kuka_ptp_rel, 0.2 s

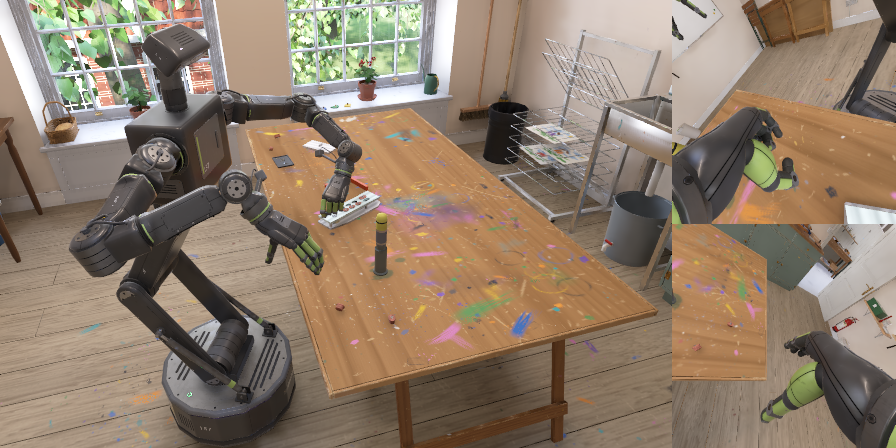R joints 52 82 -37 118 -107 75 -146, 444 -376 321, 0 0 -100, 100 0 0, 96, tips 15 -12 123, 21 106 124, 4 106 125, -13 107 122, -28 104 102. L joints 75 45 -93 91 118 -62 -66, 417 135 128, -13 0 -99, 20 98 -3, 21, tips 17 -22 106, 17 -72 108, 6 -44 74, -10 -40 66, -21 -39 59. Torso joints 457. Base. Camera 713 -1198 980, -17 82 -55, 98 18 -3

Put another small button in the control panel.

R: PTP_REL {A1 0.00, A2 -0.05, A3 -0.01, A4 -0.06, A5 -0.02, A6 0.01, A7 -0.03}
L: PTP_REL {A1 -0.01, A2 -0.04, A3 0.00, A4 -0.07, A5 0.02, A6 -0.02, A7 -0.02}
L: GRIP(21.1)
SET_base({forward 15.6, left -52.6, turn_left 1.38})
